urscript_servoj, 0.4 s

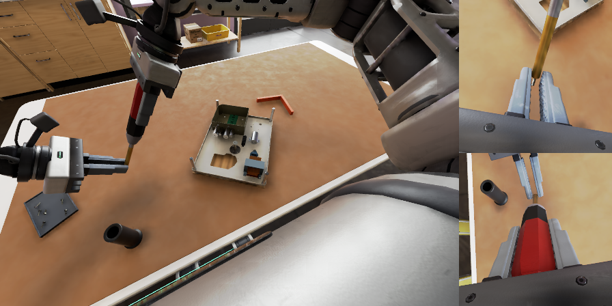R joints 101 31 -91 101 -64 61 -29, 415 25 1033, -5 58 -81, 100 9 0, 31. L joints 63 63 -75 113 -70 51 -49, 405 125 912, 6 -73 -68, -100 -8 0, 11. Torso joints 386. Base. Head -25 54. Camera 106 -31 1249, 53 -25 -81, -42 -91 0
servoj([1.7549, 0.5450, -1.5908, 1.7714, -1.1169, 1.0563, -0.5041]) # right
rq_move(183) # right
servoj([1.1061, 1.1021, -1.3011, 1.9731, -1.2281, 0.8961, -0.8618]) # left
rq_move(229) # left
set_torso([0.386])
set_base([0.000, 0.000, 0.0000])
set_head([-0.4373, 0.9439])

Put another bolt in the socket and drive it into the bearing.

servoj([1.7640, 0.5642, -1.5799, 1.7727, -1.1010, 1.0792, -0.5146]) # right
rq_move(254) # right
servoj([1.1108, 1.1305, -1.2898, 1.9782, -1.2055, 0.9151, -0.8622]) # left
set_base([0.000, 0.000, 0.0001])
set_head([-0.4353, 0.9439])
